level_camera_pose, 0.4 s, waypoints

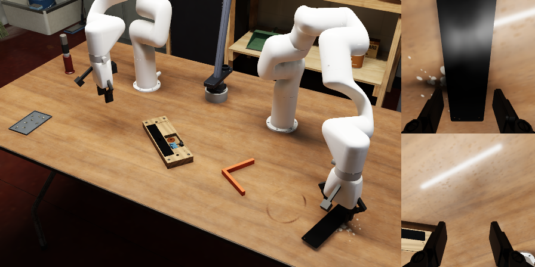R -371 899 1514, 0 100 0, -57 0 82, 58. L 423 1009 996, 0 100 0, -70 0 71, 66. Camera 1049, 0 58 81, 100 0 0
R407725629500600500443500582058 L606752499500600500430500571066

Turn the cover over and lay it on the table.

R407725628500600500443500582059 L606755499501600500430500571066
